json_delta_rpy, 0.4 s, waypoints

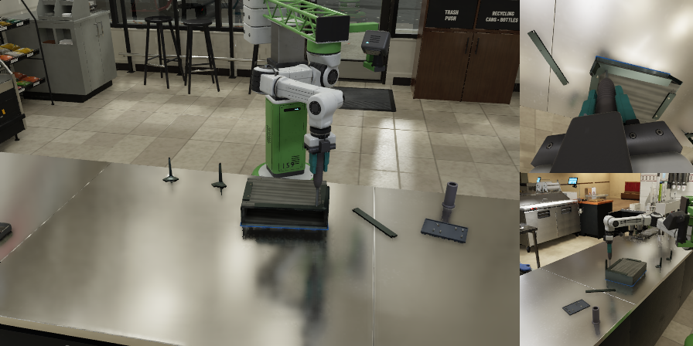R 850 -240 234, 1 1 -100, 2 -100 -1, 32. Base. Camera 2193 -878 965, -85 27 -45, 31 95 -1

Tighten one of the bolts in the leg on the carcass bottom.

{"arm": {"position": {"x": 0.3, "y": 0.7, "z": -6.6}, "rotation": {"roll": -0.6, "pitch": 0.0, "yaw": 0.7}, "grip": 0.00}, "base": {"forward": -0.3, "left": -0.1, "turn_left": 0.0}}
